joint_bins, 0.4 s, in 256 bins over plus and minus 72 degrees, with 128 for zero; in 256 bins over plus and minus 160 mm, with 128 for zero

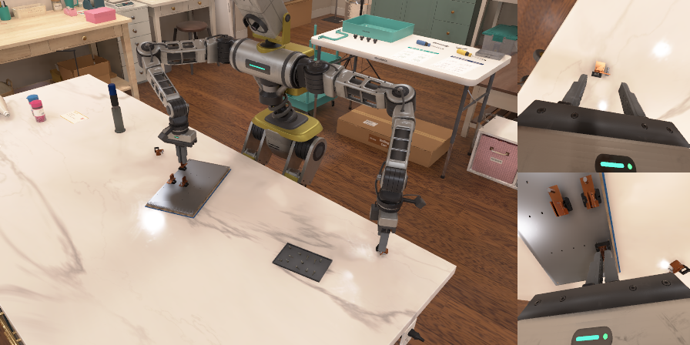R joints 93 36 -115 111 -97 68 54, 386 -130 821, 1 0 -100, 38 -93 0, 5. L joints 75 95 -100 74 -82 67 97, 282 642 816, -1 0 -100, 87 50 -1, 58. Torso joints 383. Base. Camera 1246 1035 1683, -62 -56 -54, -67 74 0

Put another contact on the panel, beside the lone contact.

128 128 128 127 128 128 128 14 127 128 127 128 129 127 128 121 128 128 128 128
